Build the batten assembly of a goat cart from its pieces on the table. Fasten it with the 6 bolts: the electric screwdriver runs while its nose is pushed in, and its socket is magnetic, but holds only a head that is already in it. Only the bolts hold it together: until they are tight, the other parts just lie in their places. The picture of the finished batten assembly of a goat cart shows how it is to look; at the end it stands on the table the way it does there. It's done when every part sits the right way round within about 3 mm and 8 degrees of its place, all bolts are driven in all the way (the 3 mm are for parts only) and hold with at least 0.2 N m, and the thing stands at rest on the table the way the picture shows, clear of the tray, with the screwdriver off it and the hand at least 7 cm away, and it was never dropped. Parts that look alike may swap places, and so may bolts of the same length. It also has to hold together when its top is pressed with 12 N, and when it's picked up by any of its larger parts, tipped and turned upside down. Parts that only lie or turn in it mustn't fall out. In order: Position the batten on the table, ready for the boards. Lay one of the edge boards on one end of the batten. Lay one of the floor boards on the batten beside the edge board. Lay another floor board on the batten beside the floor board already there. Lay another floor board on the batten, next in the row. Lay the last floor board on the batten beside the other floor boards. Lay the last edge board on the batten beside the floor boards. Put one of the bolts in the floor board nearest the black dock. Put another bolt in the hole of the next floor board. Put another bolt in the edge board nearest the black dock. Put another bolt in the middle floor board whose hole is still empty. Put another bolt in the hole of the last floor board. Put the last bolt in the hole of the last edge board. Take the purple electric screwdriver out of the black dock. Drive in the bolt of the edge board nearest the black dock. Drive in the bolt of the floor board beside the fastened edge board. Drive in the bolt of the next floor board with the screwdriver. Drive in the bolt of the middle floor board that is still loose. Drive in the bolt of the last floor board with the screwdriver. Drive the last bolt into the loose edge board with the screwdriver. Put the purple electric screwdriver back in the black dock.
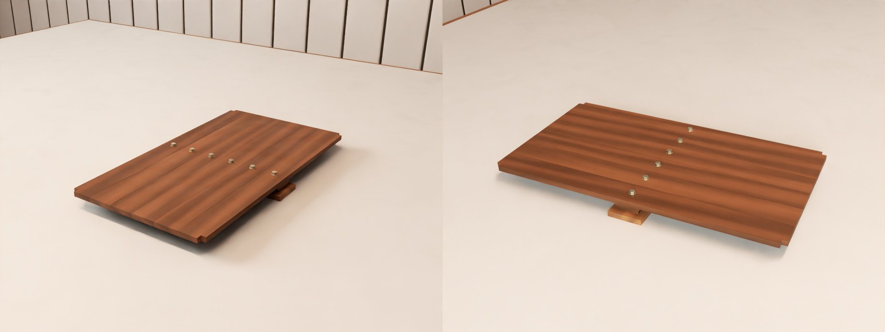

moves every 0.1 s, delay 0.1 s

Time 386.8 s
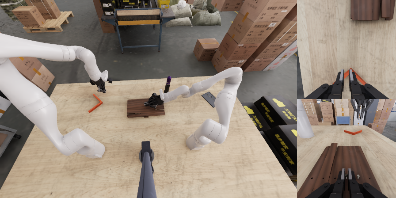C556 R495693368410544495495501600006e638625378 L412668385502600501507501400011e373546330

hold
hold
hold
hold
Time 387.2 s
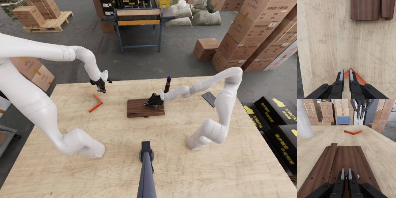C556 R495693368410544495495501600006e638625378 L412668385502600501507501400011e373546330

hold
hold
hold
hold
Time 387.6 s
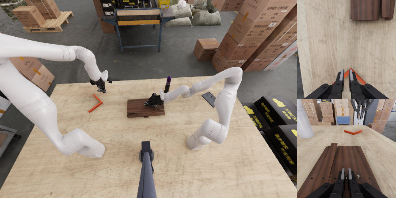C556 R495693368410544495495501600006e638625378 L412668385502600501507501400011e373546330

hold
hold
hold
hold
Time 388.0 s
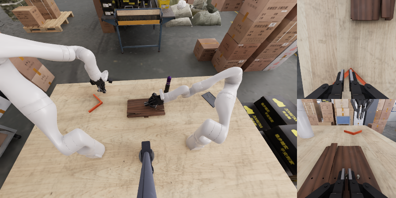C556 R495693368410544495495501600006e638625378 L412668385502600501507501400011e373546330

hold
hold
hold
hold
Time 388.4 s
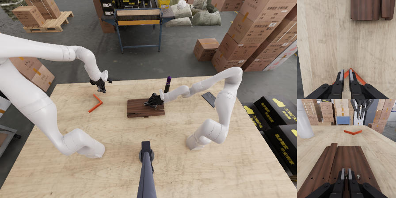C556 R495693368410544495495501600006e638625378 L412668385502600501507501400011e373546330

hold
hold
R500500500500500500514
R500500500500500500506
hold
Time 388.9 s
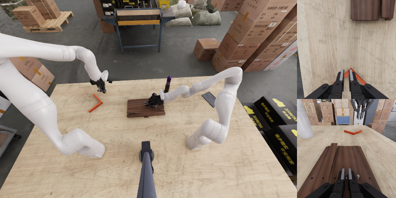C556 R495693368410544495495501600006e638625378 L412668385502600501507501400011e373546330

hold
hold
R502497501
R504494501
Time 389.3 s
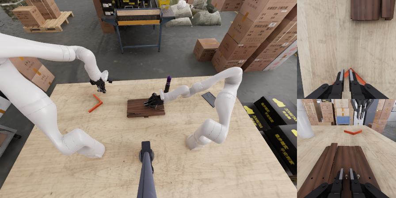C556 R495693368410544495495501600012e638625378 L412668385502600501507501400011e373546330

R508488501499500500500
R513485500496501498500
R524483503492504496500
R533485504488507494500
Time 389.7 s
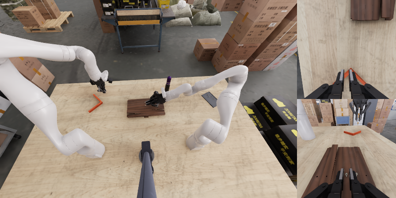C556 R499688369411545495496504600012e641620375 L412668385502600501507501400011e373546330

R543491506483510491500
R549497506479512488500
R554501507477515487500
R554502507477516487500e507451465
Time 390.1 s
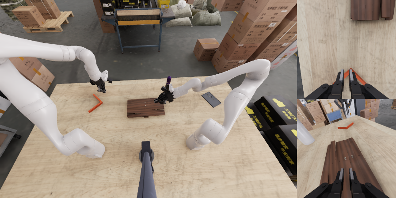C556 R518685371417556495514529595012e648600363 L412668385502600501507501400011e373546330

R556504508477517487500
R556504507478518487500
R556503508479519487500
R556503508480520487500
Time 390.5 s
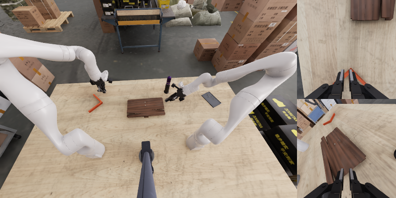C556 R541686373427568495543552574012e650581349 L412668385502600501507501400011e373546330

R556502508480521486500
R556502507481521486500
R555501508482522486500
R555502508483523487500
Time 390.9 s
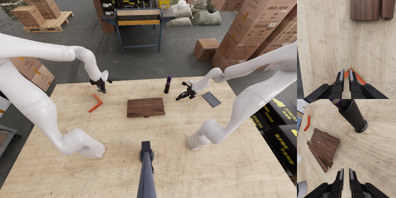C556 R564686375439579495571557541012e642563339 L412668385502600501507501400011e373546330

R554502507484523487500
R555503507485524486500
R556503507486524486500
R556503508487525486500
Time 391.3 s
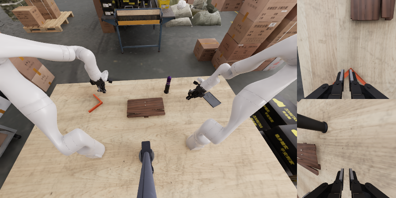C556 R586686378453588495588548500012e632553336 L412668385502600501507501400011e373546330

R556503508488526486500
R556502508490526487500
R557503507491526487500
R557503508492527486500
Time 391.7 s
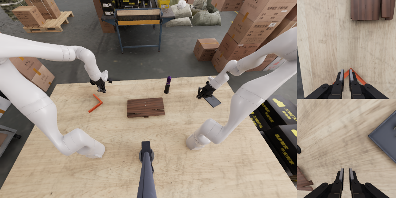C556 R609687380467594496587529460012e625550338 L412668385502600501507501400011e373546330

R555502508492527486500
R556502507494527487500
R553504506495526488500
R549506505496524488500
